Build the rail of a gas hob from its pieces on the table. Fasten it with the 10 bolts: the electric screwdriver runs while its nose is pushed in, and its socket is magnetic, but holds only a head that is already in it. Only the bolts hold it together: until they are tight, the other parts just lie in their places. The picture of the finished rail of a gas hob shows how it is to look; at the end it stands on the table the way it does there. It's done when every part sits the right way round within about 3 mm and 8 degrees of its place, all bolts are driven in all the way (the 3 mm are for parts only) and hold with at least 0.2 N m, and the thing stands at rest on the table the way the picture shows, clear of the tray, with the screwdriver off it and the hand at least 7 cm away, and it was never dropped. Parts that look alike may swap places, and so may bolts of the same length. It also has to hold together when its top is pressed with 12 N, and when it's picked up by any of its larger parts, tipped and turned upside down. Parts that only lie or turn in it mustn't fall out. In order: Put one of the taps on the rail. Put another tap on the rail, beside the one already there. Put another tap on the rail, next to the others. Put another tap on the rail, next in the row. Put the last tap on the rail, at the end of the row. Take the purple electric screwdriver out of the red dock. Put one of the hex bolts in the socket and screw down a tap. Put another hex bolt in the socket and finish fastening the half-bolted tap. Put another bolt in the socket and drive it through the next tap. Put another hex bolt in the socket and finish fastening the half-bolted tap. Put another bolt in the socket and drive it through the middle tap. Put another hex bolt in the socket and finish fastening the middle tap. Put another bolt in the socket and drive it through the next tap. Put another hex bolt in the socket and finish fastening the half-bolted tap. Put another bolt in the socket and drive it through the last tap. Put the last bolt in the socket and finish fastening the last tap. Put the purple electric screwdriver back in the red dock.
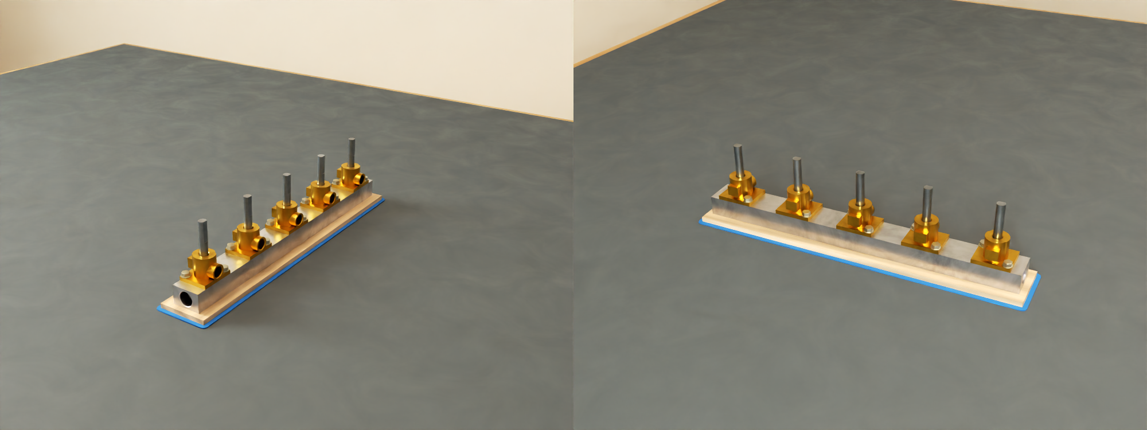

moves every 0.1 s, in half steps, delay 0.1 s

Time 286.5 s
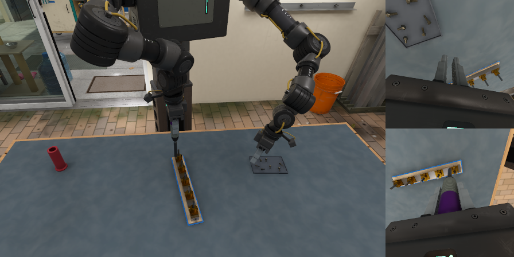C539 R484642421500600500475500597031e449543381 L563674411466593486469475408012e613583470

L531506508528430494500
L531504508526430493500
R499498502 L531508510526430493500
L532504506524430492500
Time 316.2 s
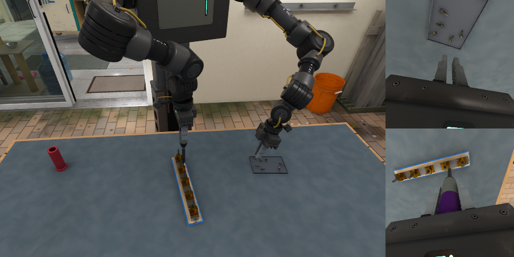C539 R492643414500600500475500597031e454539382 L569675420477597490520495402012e617581472

L531504514519428490500
L530506516517428489500
L529506513516428487500
L529506513513428488500e493506495
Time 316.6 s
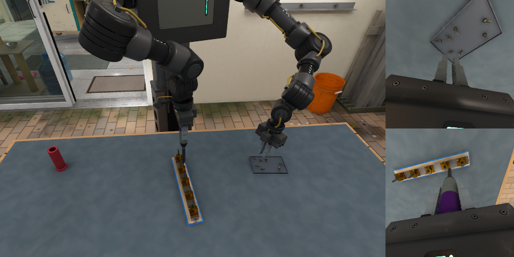C539 R492643414500600500475500597031e454539382 L576676424488599495568504427012e615584473

R500498500 L528510511511432487500
L526514510509440488500
L520520510506448490500
L516524508505462493500
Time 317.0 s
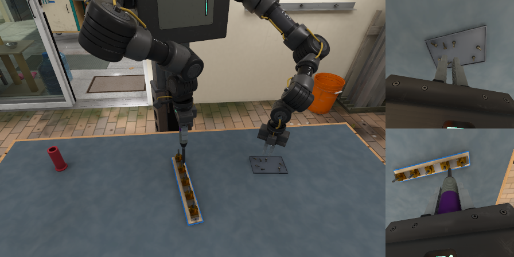C539 R492643414500600500475500597031e454539382 L581678426497600499591502460012e614585473

L509526505501478496500
L504522501501492498500
hold
hold
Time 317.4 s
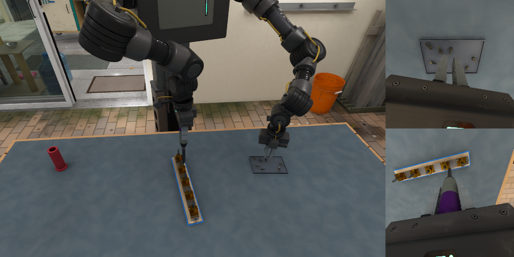C539 R492643414500600500475500597031e454539382 L583683427500600500597500477012e612588473

hold
hold
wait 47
R498504499 L499510502500498500500
R496510499 L499520502
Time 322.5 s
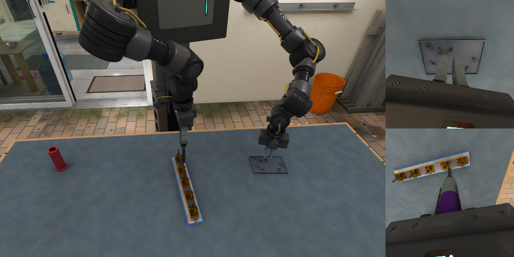C539 R492643414500600500475500597031e454539382 L583683427500600500597500477012e612588473

R496512499 L499526502500496500500
R498510499 L500526500
R498506499 L500522500
L499518502
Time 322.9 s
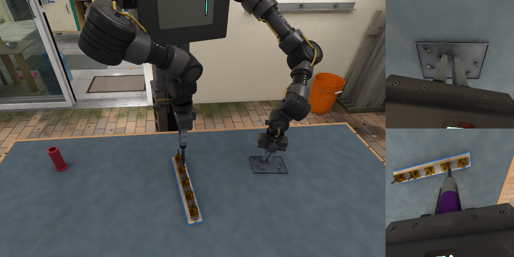C539 R492646414500600500475500597031e453542382 L583689427500600501598500479012e610591473

R499498497 L500514500
R501498496 L499514502
R503498497 L500508500
R504500501 L500504500
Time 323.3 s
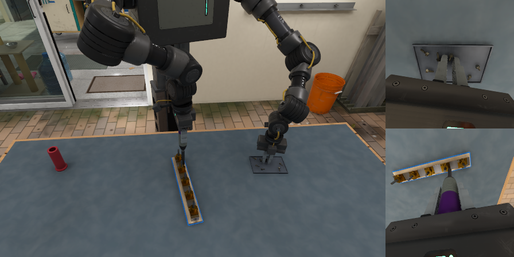C539 R492646413500600501475499597031e452542382 L583691427500600500598500479012e609592473

R500500504
R496498505500500500500
R496498500
R498498493
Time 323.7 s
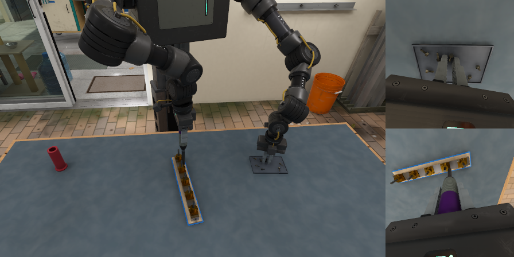C539 R492646414500600500475500597031e452542382 L583691427500600500598500479012e609592473

R503500497
R506500502
R500500506
R494498504
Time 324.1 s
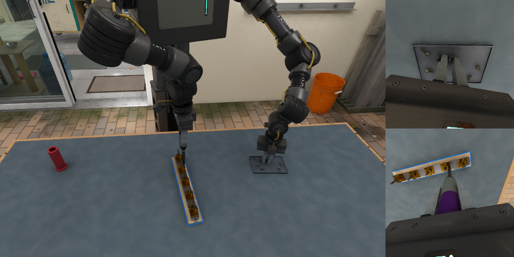C539 R492646414500600500475500597031e453542382 L583691427500600500598500479011e609592473

R494498500
R500500494
R504500495
R507500503
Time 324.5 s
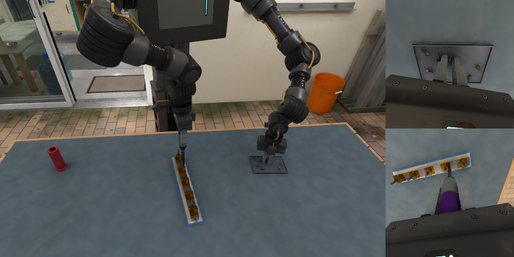C539 R492646413500600501475499597031e452542382 L583691427500600500598500479011e609592473

R502498507
R493498506e502494501
R493498502
R499500497
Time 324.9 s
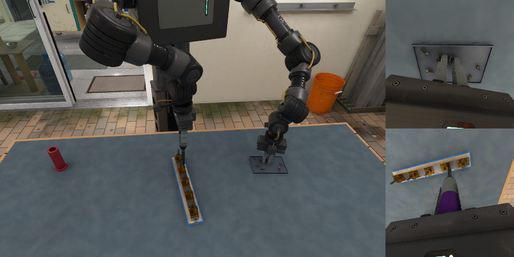C539 R492646414500600500475500597031e453542382 L583691427500600500598500479012e609592473

R503500497
hold
hold
hold
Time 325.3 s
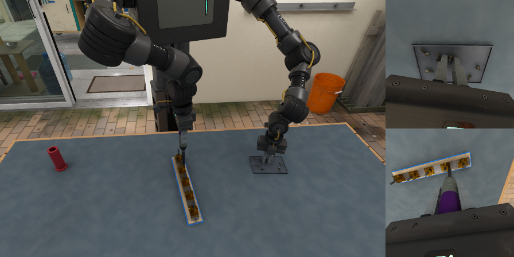C539 R492647414500600500475500597031e453542382 L583691427500600500598500479012e608591473

hold
hold
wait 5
L500502500500500500488
R500502500
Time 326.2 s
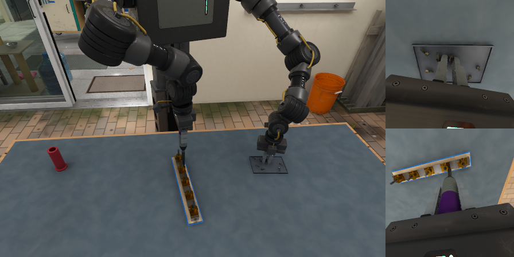C539 R492646414500600500475500597031e453542382 L583691427500600500598500479006e608591473

R500506500
R500510500
R500510500
R500510500
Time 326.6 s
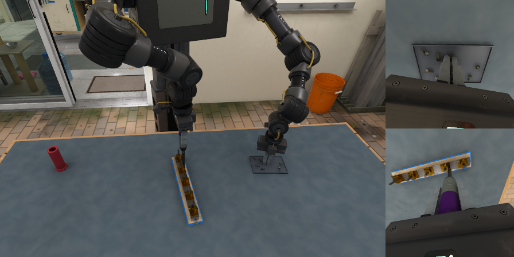C539 R492648414500600500475500597031e453543382 L583691427500600500598500479003e608591473

R500512500
R500514500
R498516499
hold
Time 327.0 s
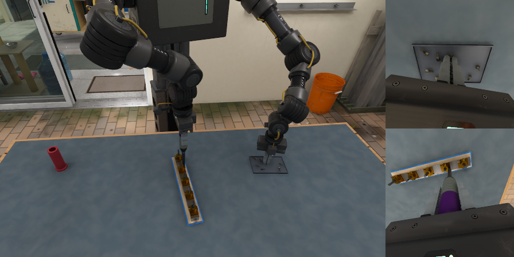C539 R492649414500600500475500597031e453544382 L583691427500600500598500479003e608591473

hold
R498514499
hold
hold
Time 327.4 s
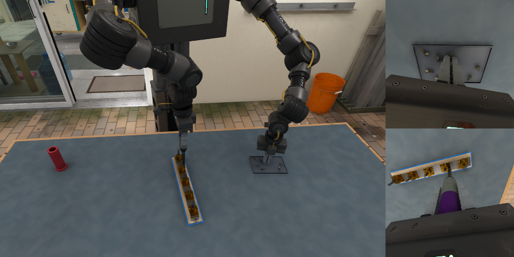C539 R492649414500600500475500597031e453544382 L583691427500600500598500479003e608591473

hold
hold
hold
hold
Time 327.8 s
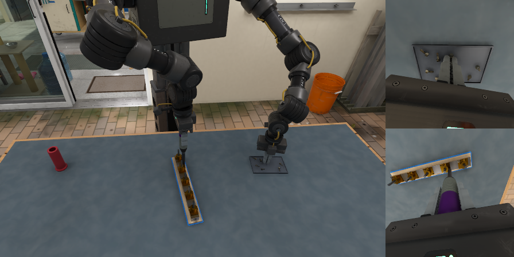C539 R492649414500600500475500597031e453545382 L583691427500600500598500479003e608591473

hold
hold
hold
hold
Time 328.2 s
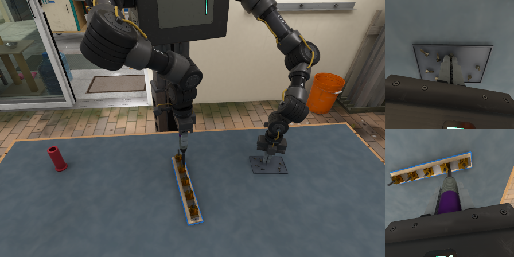C539 R492650414500600500475500597031e453545382 L583691427500600500598500479003e608591473

hold
hold
hold
hold
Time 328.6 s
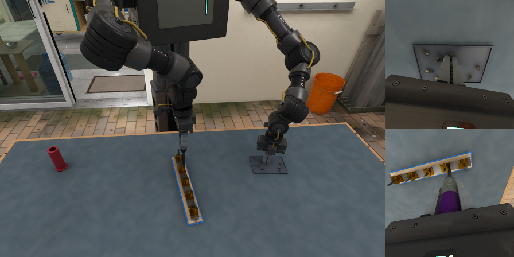C539 R492650414500600500475500597031e453545382 L583691427500600500598500479003e608591473

hold
hold
hold
hold
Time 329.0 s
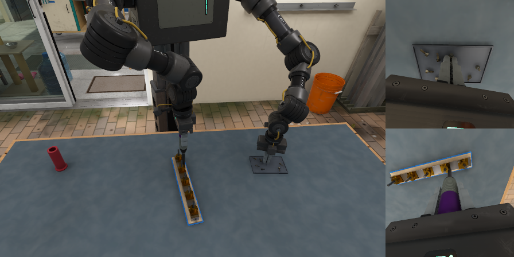C539 R492650414500600500475500597031e453545382 L583691427500600500598500479003e608591473

hold
hold
hold
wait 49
R500496500 L500492500
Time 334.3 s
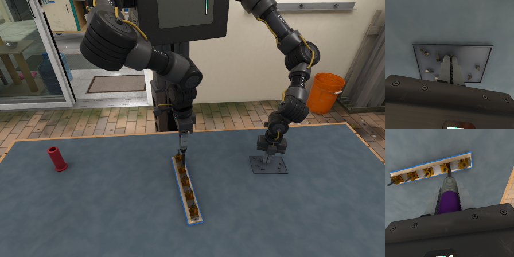C539 R492650414500600500475500597031e453545382 L583691427500600500598500479003e608591473

R499480502 L500476500
R501458503 L493466495499514504500
R502436505 L482466491497538507500
R512424496502500494500e485438494 L470474488494558510500
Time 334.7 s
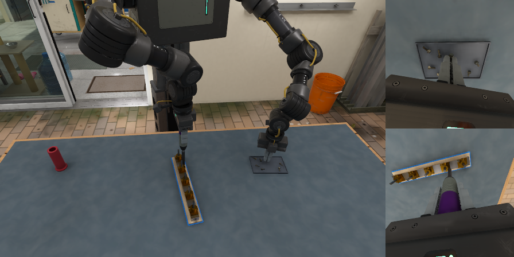C539 R492643414500600500475500597031e453540382 L581686426498600499595502469003e611589473

R524428481506500485500 L466482487491568512500
R539446461512500475500 L465490484489570513500
R548466448515500467500 L466492483487572512500e508482490
R548480441514500465500e414510488 L463494484485572511500
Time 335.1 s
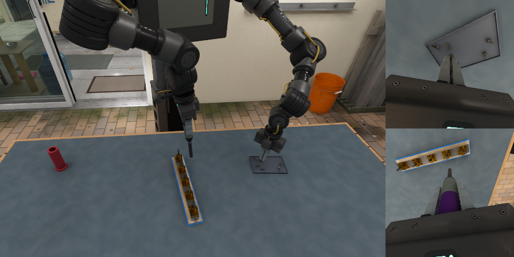C539 R498632409512599506475497597031e446533380 L576683424490599496574505433003e612587472

R545482444511502466500 L465490484483572511500
R540482453510502469500 L465490486481570510500
R536486462509500476500 L466492489479572511500
R528492472507500481500 L466492489477570508500
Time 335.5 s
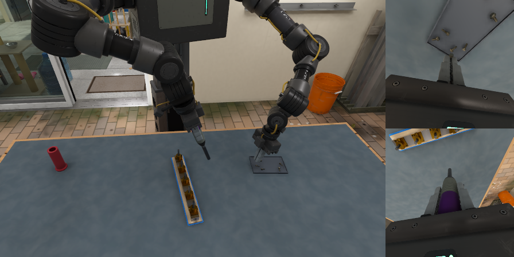C539 R507629398534593515475494597031e429536378 L568682420478597491527497404003e613583470

R519494479505500487500 L467492485476570508500
R509496487503500493500 L467492485474568507500
L467490485472568506500
R500498500499500497500 L466490487470568506500
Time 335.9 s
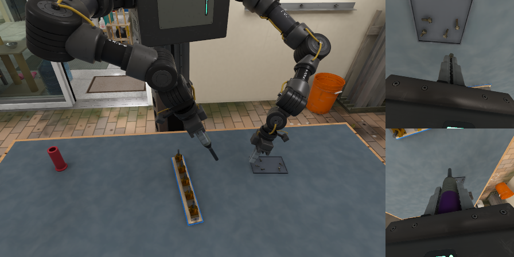C539 R510628395540590517474493596031e427538378 L561680417469594487481481404003e613582469

L466490487468568505500
R499498502 L466492487466568504500
L465490486466566504500e499488487
L465490484464566503500
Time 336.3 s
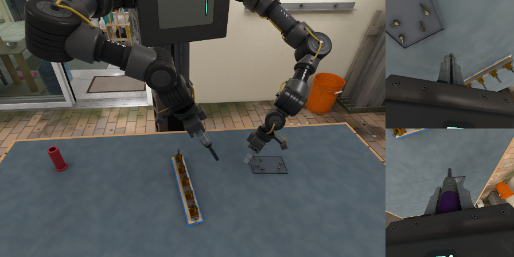C539 R510628395541590516474494596031e426538378 L554678414459590484442461429003e613580467

L465490486463564503500
L467488485459562501500
L466488487459562501500
L466490487457562501500
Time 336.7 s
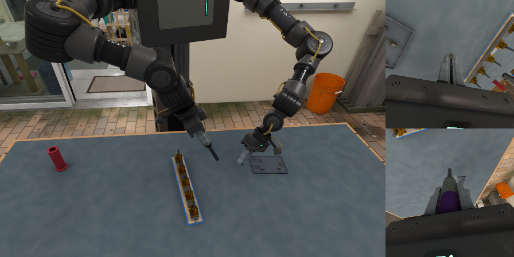C539 R510628395541590516474494596031e426539378 L549677412451585481422448466003e612579465

L467490485455560500500
L467490485453558499500
L466488487453556499500
L468488488451556498500
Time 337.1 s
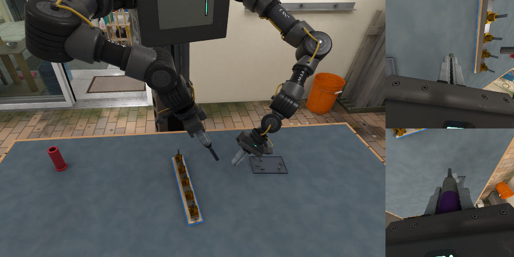C539 R510628395540590516474494596031e426539378 L542675409443579477418445517003e611578463

L468490488449554498500
L467490485448554497500e487496484
L466490487448552497500
L469488486448548495500
